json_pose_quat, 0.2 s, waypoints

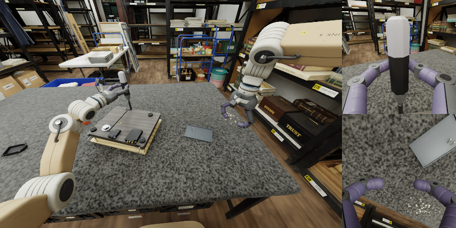R 463 -300 911, 0 2 -100, 86 50 1, 44, tips 0 -31 130, 0 30 131. L 705 202 984, 90 -43 0, -43 -90 3, 25, tips 0 21 145, 0 -20 146. Base. Head -4 39. Camera 122 -7 1254, 77 -6 -63, -8 -100 0
{"right": {"position": [0.463, -0.300, 0.911], "rotation": [0.008, -0.497, -0.867, -0.008], "gripper": 0.044, "thumb": [0.000, -0.031, 0.130], "index": [0.000, 0.030, 0.131]}, "left": {"position": [0.705, 0.202, 0.984], "rotation": [0.165, 0.693, -0.147, 0.686], "gripper": 0.025, "thumb": [0.000, 0.021, 0.145], "index": [0.000, -0.020, 0.146]}, "base": [0.000, 0.000, 0.000], "head": [-0.076, 0.682]}

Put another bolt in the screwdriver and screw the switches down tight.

{"left": {"position": [0.705, 0.202, 0.983], "gripper": 0.010, "thumb": [0.000, -0.008, 0.131], "index": [0.000, 0.024, 0.118]}, "head": [-0.079, 0.683]}
